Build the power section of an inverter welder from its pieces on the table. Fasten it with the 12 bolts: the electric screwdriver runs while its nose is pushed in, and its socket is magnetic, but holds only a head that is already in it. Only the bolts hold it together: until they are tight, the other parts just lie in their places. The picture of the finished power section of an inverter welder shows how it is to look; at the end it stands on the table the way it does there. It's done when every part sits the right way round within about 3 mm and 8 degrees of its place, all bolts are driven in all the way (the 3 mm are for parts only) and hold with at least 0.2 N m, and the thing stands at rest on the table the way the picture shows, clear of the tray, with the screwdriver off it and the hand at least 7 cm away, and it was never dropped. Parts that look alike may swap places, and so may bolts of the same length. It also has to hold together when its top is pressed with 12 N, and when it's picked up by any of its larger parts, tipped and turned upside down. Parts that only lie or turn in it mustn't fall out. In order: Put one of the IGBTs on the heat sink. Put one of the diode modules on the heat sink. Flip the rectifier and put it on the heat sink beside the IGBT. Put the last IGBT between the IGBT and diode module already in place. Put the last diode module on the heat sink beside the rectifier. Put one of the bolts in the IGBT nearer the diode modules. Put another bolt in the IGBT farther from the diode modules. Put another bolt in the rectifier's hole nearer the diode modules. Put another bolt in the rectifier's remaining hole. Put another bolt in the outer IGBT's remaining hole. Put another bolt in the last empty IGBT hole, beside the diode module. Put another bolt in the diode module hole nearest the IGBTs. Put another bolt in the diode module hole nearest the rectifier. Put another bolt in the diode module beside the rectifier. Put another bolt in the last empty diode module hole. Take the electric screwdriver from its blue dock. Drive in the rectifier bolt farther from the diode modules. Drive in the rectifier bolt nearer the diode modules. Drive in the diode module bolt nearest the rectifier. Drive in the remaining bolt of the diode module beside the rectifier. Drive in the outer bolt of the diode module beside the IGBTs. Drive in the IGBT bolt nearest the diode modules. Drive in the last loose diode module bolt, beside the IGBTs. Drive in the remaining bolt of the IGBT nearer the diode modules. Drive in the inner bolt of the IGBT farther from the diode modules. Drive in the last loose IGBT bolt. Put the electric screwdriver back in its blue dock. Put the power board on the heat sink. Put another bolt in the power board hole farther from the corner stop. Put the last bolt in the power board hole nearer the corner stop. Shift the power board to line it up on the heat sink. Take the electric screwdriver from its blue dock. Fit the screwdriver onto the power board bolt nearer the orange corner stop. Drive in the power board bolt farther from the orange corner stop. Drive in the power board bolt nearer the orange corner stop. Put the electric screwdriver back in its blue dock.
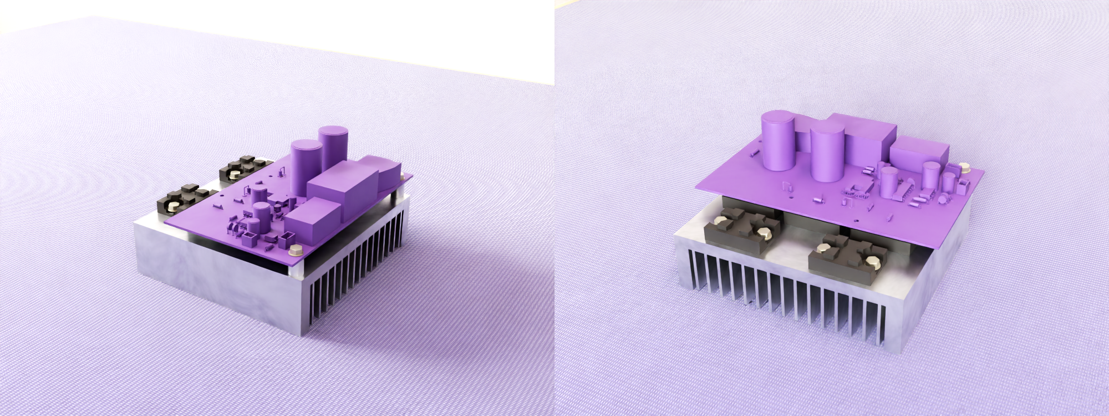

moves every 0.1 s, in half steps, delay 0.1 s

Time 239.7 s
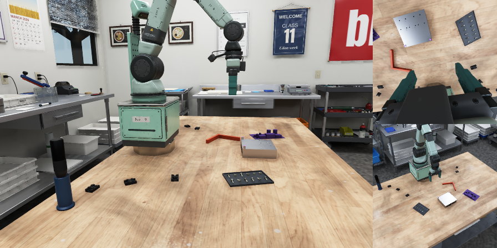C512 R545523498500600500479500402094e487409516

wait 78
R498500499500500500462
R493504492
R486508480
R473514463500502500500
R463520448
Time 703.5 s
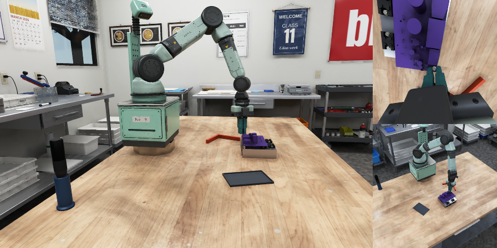C512 R564574536501600493402500481008e527444553

hold
R502500497
R501502498498502499500
R501502498494502499500
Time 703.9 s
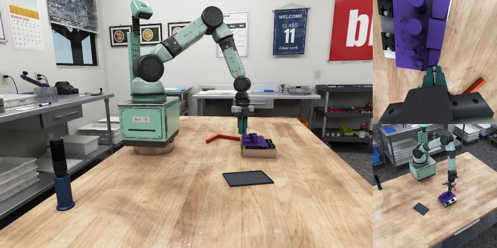C512 R564575535501600493402500481008e527444552

R499502502488500497500
R499502502483500497500
R499502502488500497500
R500500500494500499500
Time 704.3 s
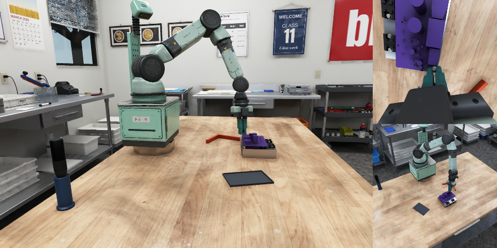C512 R564575535503599485402500482008e525446559

hold
hold
hold
hold
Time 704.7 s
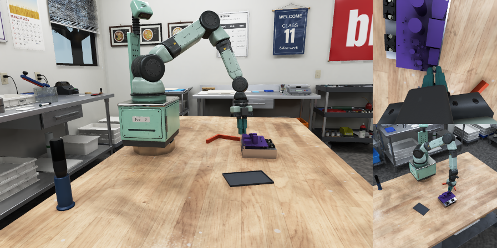C512 R564575535503599484402500482008e525447562

hold
R501502503491500499500
R500504504480500498500
R499506506475498495500
R498504503475500495500
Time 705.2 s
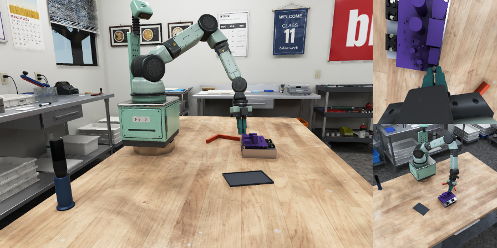C512 R564575536504597478402500482008e523449568

R499502502481500496500
R499502502486500496500
hold
hold
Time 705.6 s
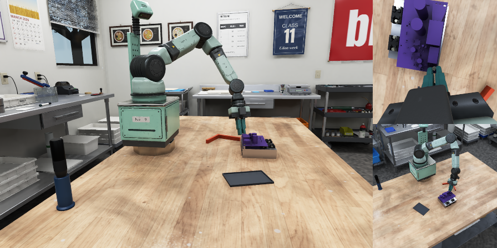C512 R564576536507593464402500482008e517456581

hold
hold
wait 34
R502500501500500500514
R502500501500500500504
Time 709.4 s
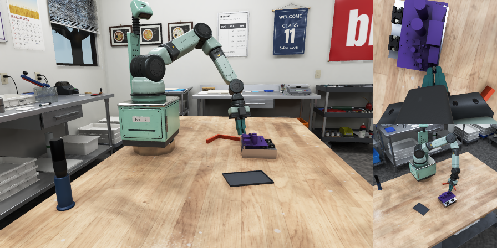C512 R564576536507593464402500482008e516456582

R500498500
R498496499
R500490500
R500482500
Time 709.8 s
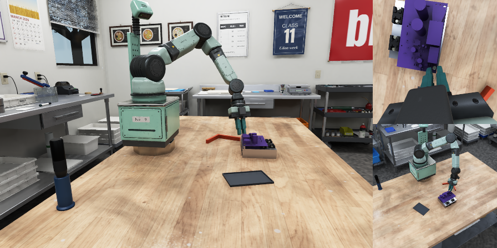C512 R564576536507593464402500482012e516456582

R501474498502500501500
R501468494508502502500
R503466488519506504523
R507464476529512505500
